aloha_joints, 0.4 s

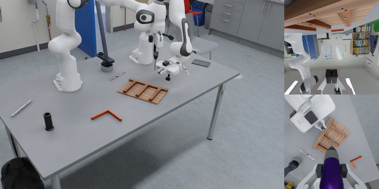R joints 21 8 24 108 -3 64 -10, 484 57 339, 1 1 -100, 84 -55 0, 35. L joints -13 23 20 141 90 70 14, 473 125 135, 0 -98 -20, 100 -1 8, 2. Camera 1582 -1088 986, -61 58 -54, 67 74 4
[-0.227, 0.397, 0.354, 2.456, 1.569, 1.223, 0.239, 0.02, 0.372, 0.143, 0.424, 1.885, -0.061, 1.120, -0.177, 0.43]

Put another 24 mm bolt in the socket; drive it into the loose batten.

[-0.181, 0.486, 0.415, 2.396, 1.677, 1.242, 0.267, 0.00, 0.372, 0.143, 0.424, 1.884, -0.060, 1.123, -0.178, 0.00]
